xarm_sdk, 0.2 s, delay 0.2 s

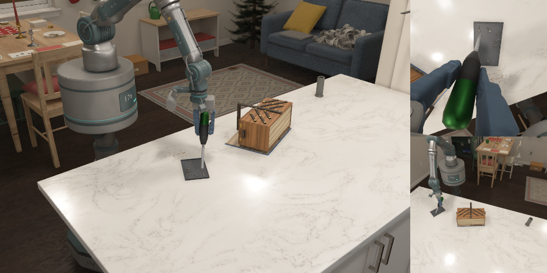R 573 -169 905, 0 -1 -100, -97 -25 0, 36. Base. Camera 1124 -1556 1674, -31 83 -47, 94 35 -1
arm.set_servo_cartesian([573.1, -169.4, 905.2, 180.0, -0.8, -75.6])
arm.set_gripper_position(336)
base.move(0.0, 0.0, 0.0)

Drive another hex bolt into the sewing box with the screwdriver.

arm.set_servo_cartesian([556.9, -142.6, 889.6, 179.8, -13.2, -70.5])
arm.set_gripper_position(0)
